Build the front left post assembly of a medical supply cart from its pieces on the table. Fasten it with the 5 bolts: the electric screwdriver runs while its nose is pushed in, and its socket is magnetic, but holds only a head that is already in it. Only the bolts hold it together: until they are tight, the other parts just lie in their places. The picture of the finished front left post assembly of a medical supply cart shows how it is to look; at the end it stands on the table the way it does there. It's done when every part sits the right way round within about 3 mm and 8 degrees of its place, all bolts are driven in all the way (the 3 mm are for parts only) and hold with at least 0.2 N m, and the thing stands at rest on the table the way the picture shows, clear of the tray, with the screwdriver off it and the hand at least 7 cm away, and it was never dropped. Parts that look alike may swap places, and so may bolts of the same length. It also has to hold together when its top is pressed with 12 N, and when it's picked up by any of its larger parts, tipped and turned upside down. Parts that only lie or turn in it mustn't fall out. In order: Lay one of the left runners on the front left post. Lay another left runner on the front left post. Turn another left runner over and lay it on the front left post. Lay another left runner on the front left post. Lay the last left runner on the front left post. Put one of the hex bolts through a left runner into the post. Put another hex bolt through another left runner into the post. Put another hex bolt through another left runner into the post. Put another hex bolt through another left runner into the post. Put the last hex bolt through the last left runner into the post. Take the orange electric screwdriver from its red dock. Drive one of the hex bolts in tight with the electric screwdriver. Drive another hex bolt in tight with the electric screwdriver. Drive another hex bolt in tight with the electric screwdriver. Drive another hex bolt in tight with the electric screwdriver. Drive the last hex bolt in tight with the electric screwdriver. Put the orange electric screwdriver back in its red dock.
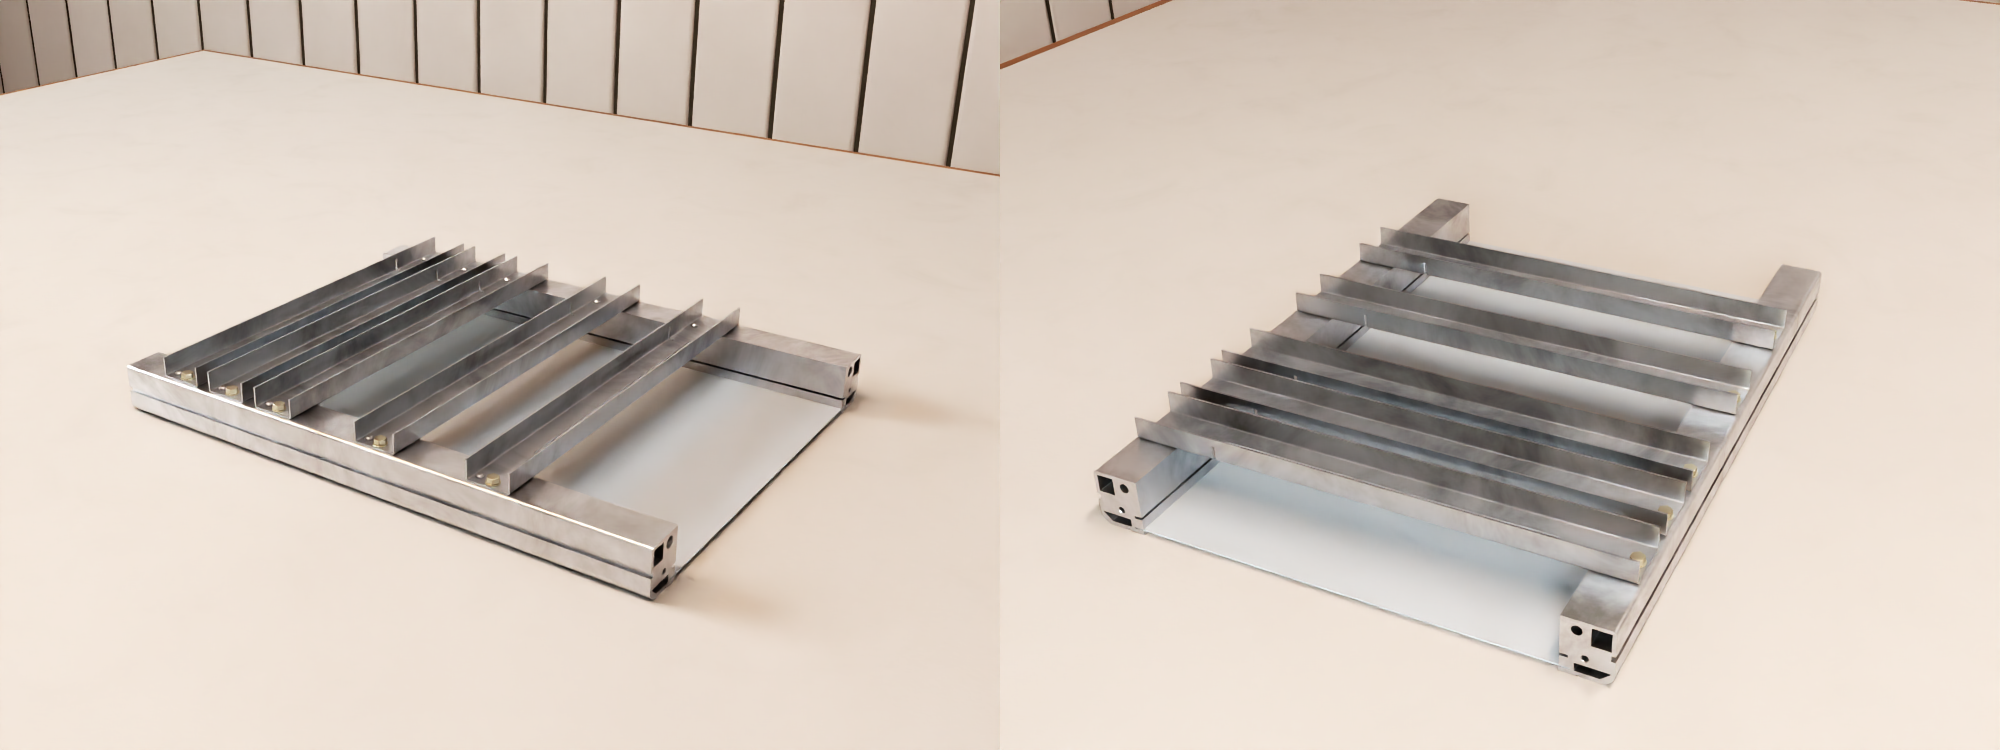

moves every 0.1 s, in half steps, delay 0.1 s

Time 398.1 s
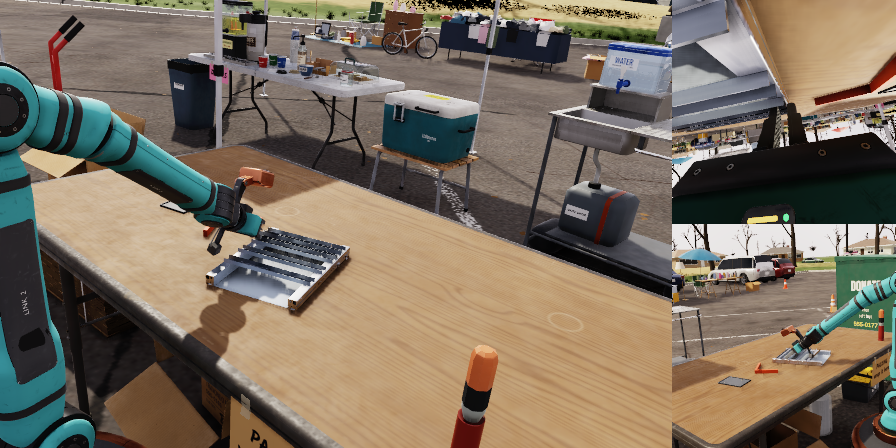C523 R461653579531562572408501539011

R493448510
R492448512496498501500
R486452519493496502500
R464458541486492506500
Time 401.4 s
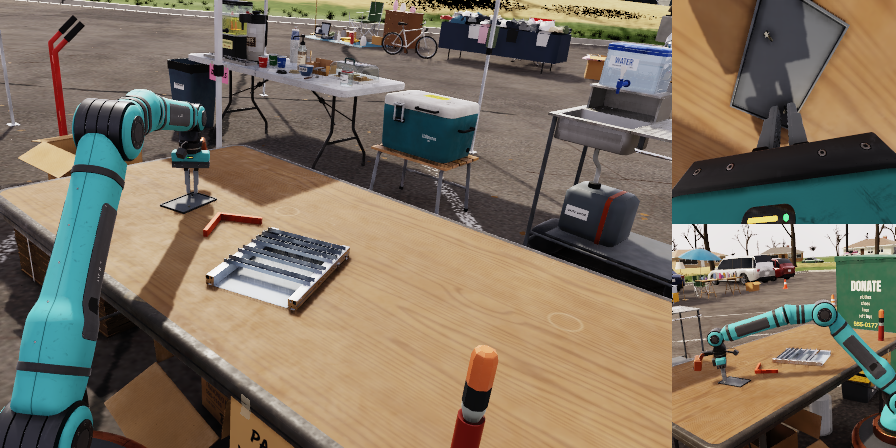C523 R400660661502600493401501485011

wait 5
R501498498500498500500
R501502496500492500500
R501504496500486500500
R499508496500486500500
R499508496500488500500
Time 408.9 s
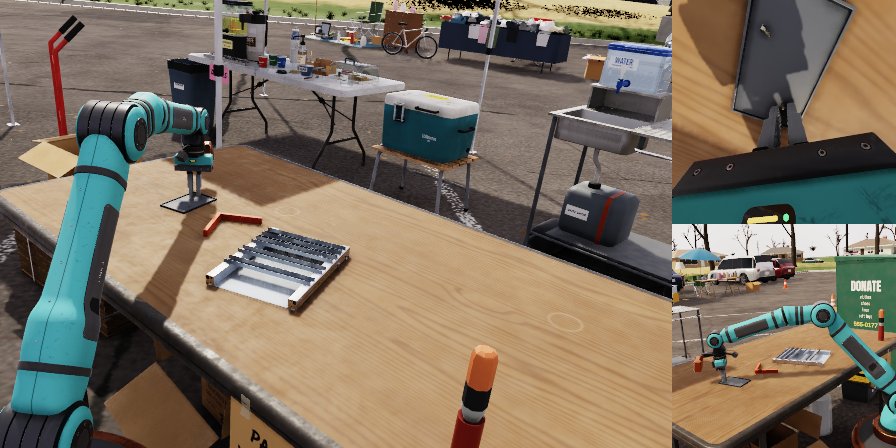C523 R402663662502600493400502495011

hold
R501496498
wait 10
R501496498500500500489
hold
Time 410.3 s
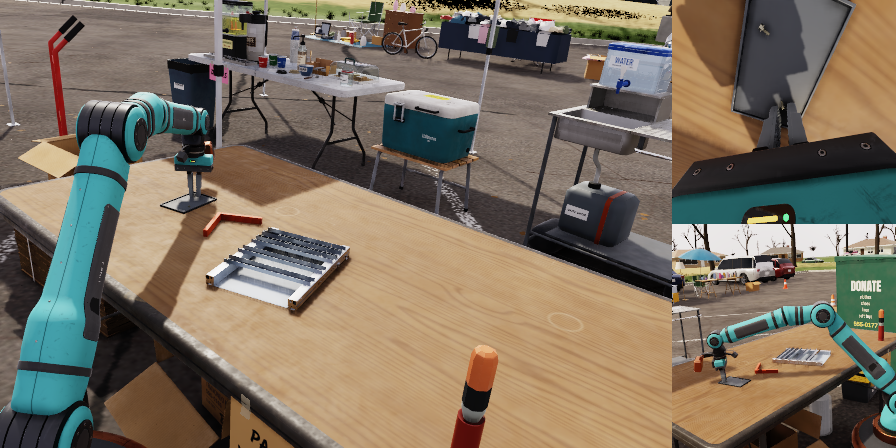C523 R402663663502600493400502495011

hold
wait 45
R501492498
R500478500
R502460494502502501500
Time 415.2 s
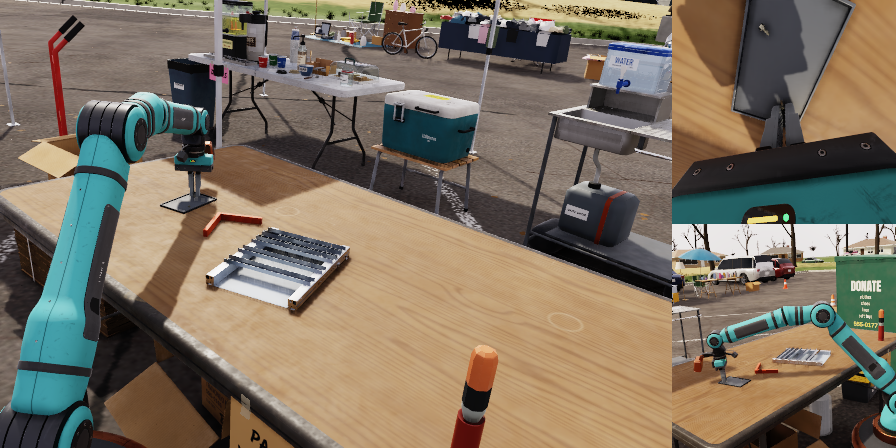C523 R402663663502600493400502495006

R509440478506504500500
R520434454512506502500
R536442423521508500500
R549460402527512500500
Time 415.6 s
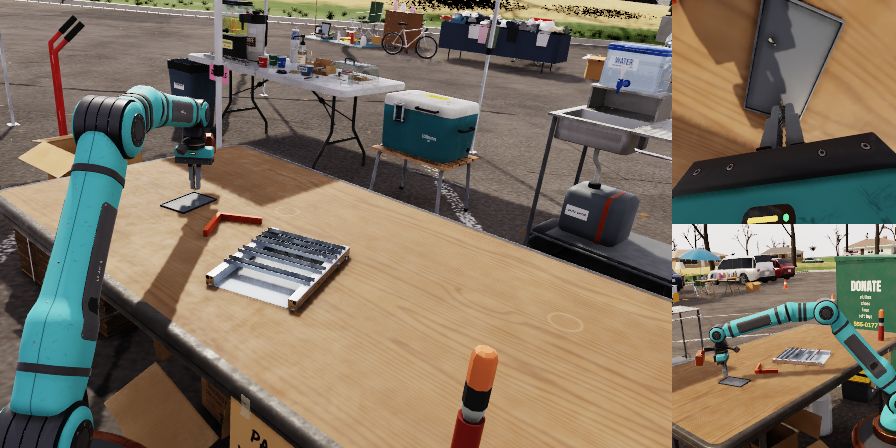C523 R403656660502600496400502497006

R555474393530514499500
R558480390532514499500
R562484393530514499500
R562484391530514499500
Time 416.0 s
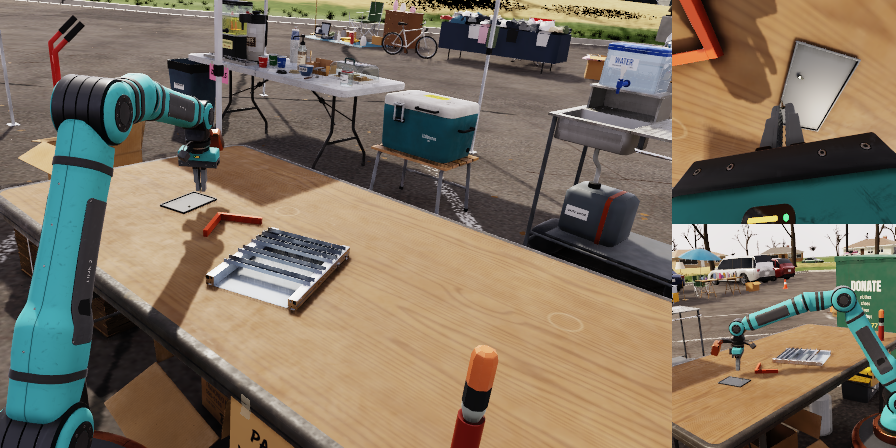C523 R412651643502599513400501505006

R562484391530514497500
R561484389530514497500
R561484387531514495500
R559486388531514495500
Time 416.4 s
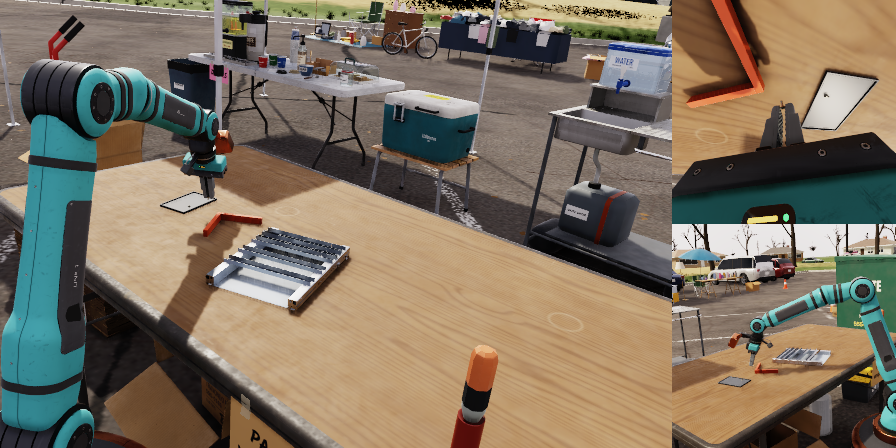C523 R422649626505596529401501512006

R559486388531514495500
R557484388531514495500
R558484386531514493500
R560482386530514492500
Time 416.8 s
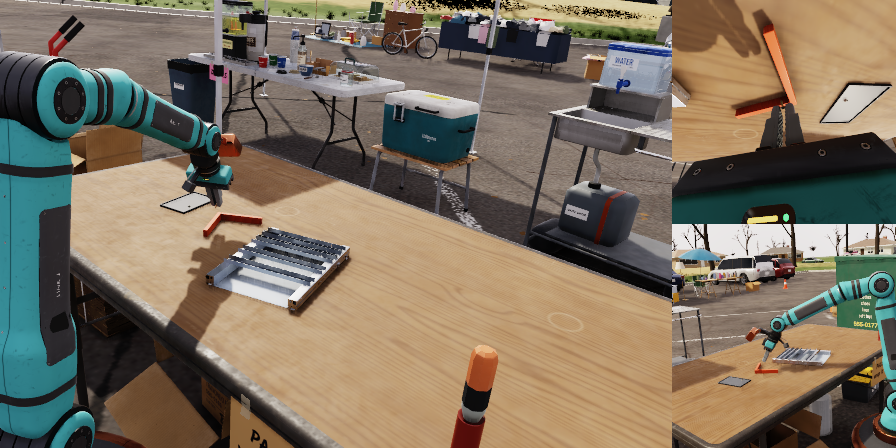C523 R431647608510589544402501520006

R561482389530514490500
R562482391530516490500
R560480393530516490500
R558480390530516490500
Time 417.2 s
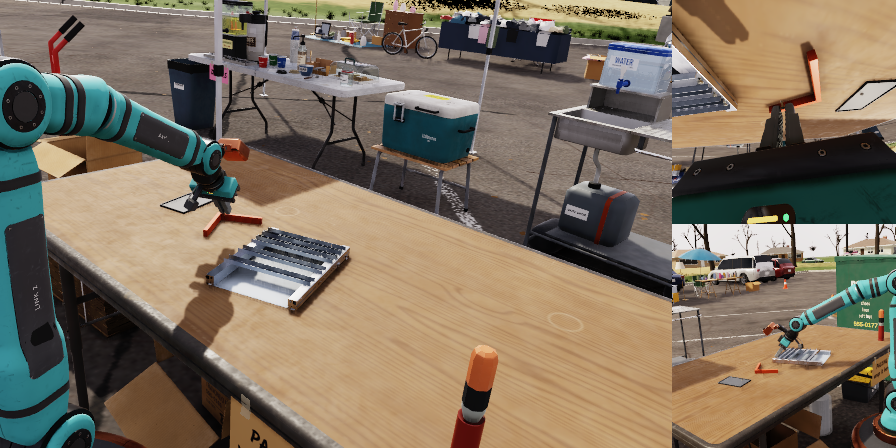C523 R440644591517580558404501527006

R561478389528514490500
R560484391526514489500
R558496398524514489500
R547512414521512492500
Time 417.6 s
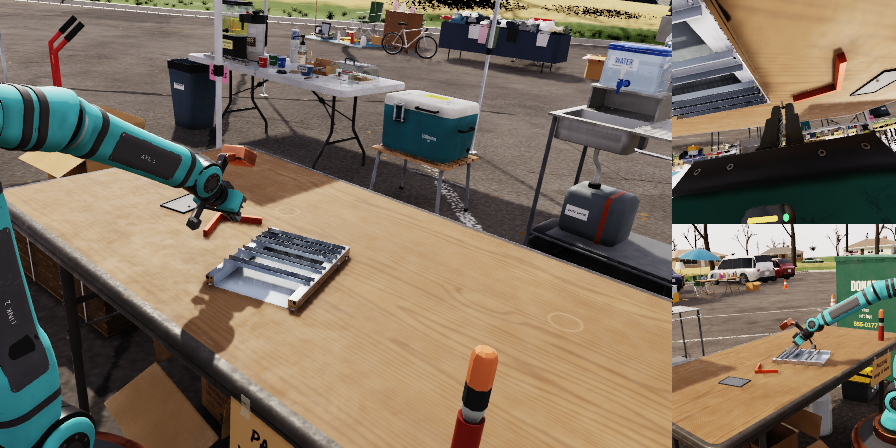C523 R449641574526569568406501535006

R533532439514508494500
R518542462507506496500
R510544482
R507532492
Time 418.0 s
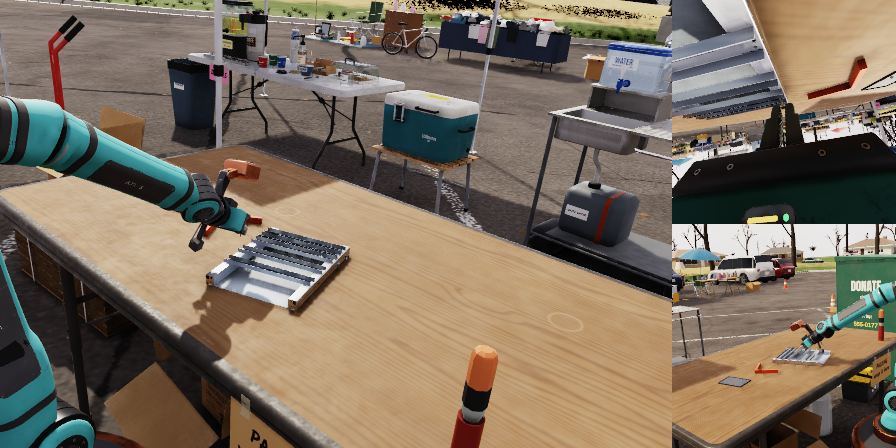C523 R454646565531562572408501539006

R503520497
hold
hold
hold
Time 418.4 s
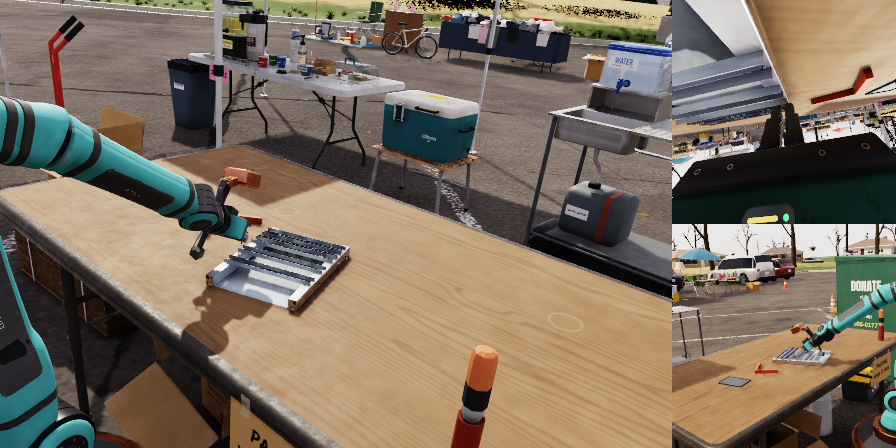C523 R455650564531562572408501539006

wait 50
R499502498
R499512498
R497520495
R499524496
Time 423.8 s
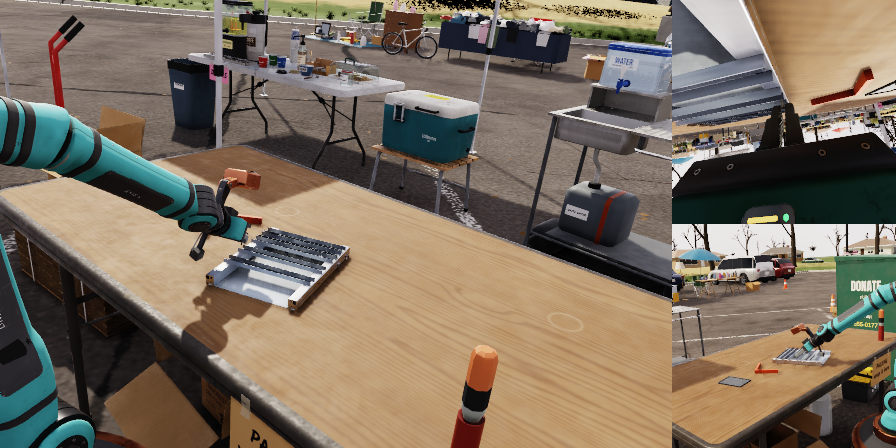C523 R455651564531562572408501539006

R499520496
R501514498
R502506501
R501502502
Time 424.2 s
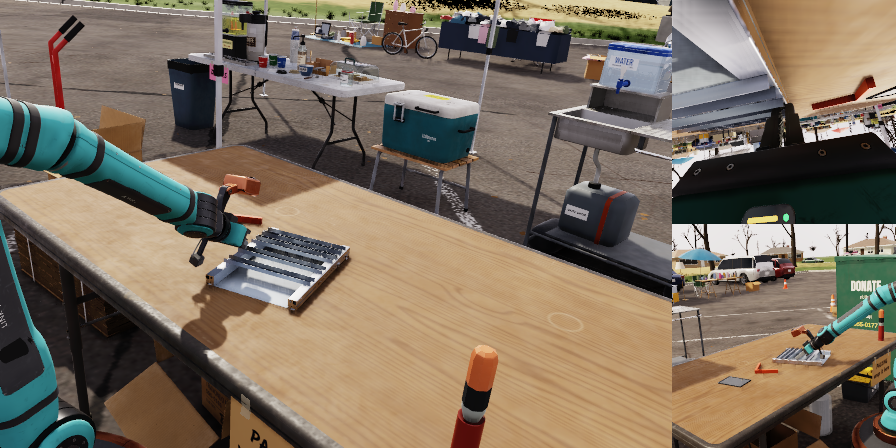C523 R455654564531562572408501539006

R503504503
R502504501
hold
R501504498500500500500
